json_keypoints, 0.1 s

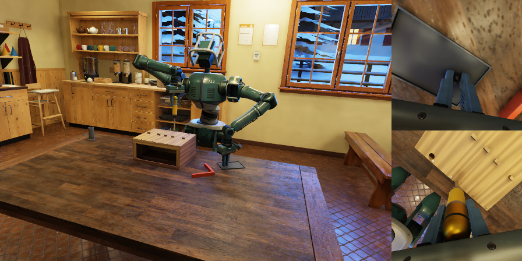R 317 -122 1092, 1 0 -100, 81 -59 1, 31. L 405 253 777, 0 0 -100, 80 -60 0, 12. Base. Camera 1799 502 1369, -92 -29 -27, -32 95 5
{"right": {"points": [316.1, -122.4, 1212.0, 296.9, -107.2, 1091.8, 337.8, -137.3, 1092.2]}, "left": {"points": [405.1, 253.2, 897.4, 418.0, 243.2, 777.4, 392.4, 262.6, 777.4]}, "base": [0.0, 0.0, 0.000]}

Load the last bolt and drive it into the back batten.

{"right": {"points": [316.6, -122.5, 1210.4, 308.8, -116.7, 1090.4, 325.2, -128.7, 1090.5]}, "left": {"points": [403.4, 250.2, 907.6, 416.4, 240.2, 787.6, 390.7, 259.5, 787.5]}, "base": [-0.1, -0.1, 0.000]}
